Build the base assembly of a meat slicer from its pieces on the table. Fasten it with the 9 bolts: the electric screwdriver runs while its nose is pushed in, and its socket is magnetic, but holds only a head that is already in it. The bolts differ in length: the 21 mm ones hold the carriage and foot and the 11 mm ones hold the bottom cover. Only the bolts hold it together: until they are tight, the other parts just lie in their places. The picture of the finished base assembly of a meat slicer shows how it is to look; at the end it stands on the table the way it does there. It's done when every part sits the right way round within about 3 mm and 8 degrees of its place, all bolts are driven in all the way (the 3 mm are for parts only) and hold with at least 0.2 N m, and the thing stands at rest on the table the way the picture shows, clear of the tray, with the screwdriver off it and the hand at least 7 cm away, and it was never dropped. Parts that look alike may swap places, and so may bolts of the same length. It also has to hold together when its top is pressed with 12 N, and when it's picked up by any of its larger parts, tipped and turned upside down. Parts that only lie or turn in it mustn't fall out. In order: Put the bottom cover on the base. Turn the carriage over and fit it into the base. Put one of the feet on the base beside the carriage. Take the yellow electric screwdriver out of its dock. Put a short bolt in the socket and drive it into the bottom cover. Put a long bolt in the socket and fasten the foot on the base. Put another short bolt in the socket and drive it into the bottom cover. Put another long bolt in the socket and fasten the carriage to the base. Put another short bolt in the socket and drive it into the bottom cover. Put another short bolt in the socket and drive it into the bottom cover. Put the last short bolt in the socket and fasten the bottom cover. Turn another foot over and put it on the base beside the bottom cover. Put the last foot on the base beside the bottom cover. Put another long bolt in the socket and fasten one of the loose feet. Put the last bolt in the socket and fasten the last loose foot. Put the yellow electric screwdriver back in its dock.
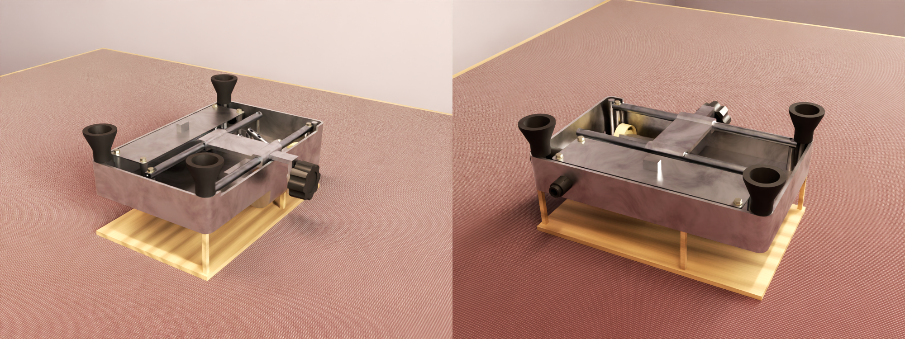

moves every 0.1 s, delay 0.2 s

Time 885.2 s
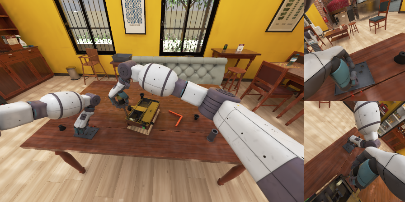C538 R451607375518598509402518500022t521531652i533575654m508573654e567565326 L373657360474597502509500600001t524458634i527426636m509446592e363560292 E500538

R503499500500500502500
R503499500500500502500
R503499500500500503500
R502498500
R502498500500500502500
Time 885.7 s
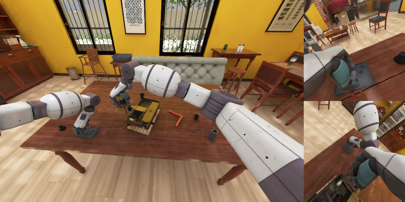C538 R452607375514599509401514500022t521531652i533575654m508573654e570567325 L373657360474597502509500600001t524458634i527426636m509446592e363560292 E500538

R502498499500500502500
R502498499500500502500
R503498500500500502500
R503499500500500503500
R503499500
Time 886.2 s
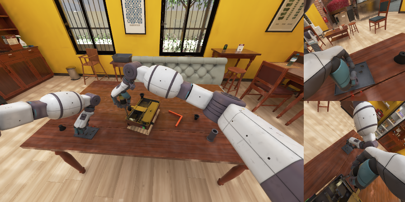C538 R454607375510599510401510500022t521531652i533575654m508573654e573569324 L373657360474597502509500600001t524458634i527426636m509446592e363560292 E500538

R503499500500500502500
R502498500500500502500
R502499500500500502500
R502499500500500502500
hold
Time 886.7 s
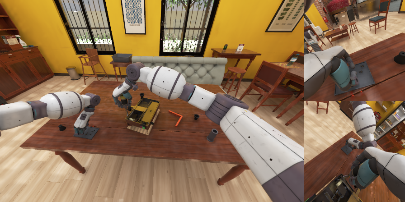C538 R455607375507599509400507500022t521531652i533575654m508573654e576571323 L373657360474597502509500600001t524458634i527426636m509446592e363560292 E500538

R501500500
hold
hold
hold
hold
hold
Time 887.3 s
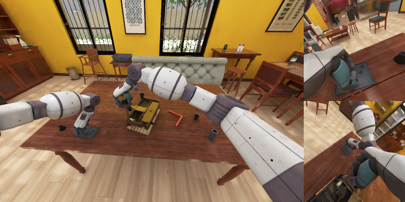C538 R455607375505599509400506500022t521531652i533575654m508573654e576571323 L373657360474597502509500600001t524458634i527426636m509446592e363560292 E500538

hold
hold
hold
hold
hold
hold
Rt501520495
hold
hold
hold
hold
hold
hold
hold
hold
hold
hold
hold
hold
hold
hold
Rt502520494
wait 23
R500500499
R500501499
R500503499
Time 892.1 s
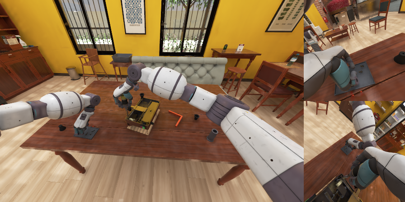C538 R455607375505599509400506500022t521531652i533575654m508573654e576571323 L373657360474597502509500600001t524458634i527426636m509446592e363560292 E500538

R500504500
R501505500
R501503499
R501502499
R501502499
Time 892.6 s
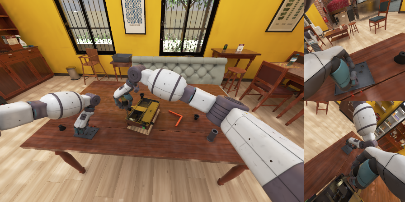C538 R455610375505599509400506500022t521531652i533575654m508573654e576573322 L373657360474597502509500600001t524458634i527426636m509446592e363560292 E500538

R501503499
R500504500500500499500t502520495
R500504500
R500504500
hold
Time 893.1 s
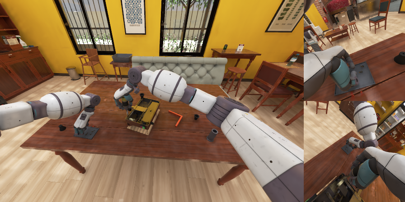C538 R455611375506599510400506500022t521531652i533575654m508573654e577573322 L373657360474597502509500600001t524458634i527426636m509446592e362560292 E500538

hold
R501503499
R501504499
R501504500
hold
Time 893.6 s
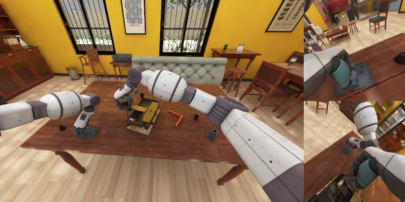C538 R455611375506599510400506500022t521531652i533575654m508573654e577573322 L373657360474597502509500600001t524458634i527426636m509446592e363560292 E500538

hold
R500504501
hold
R499504501
hold
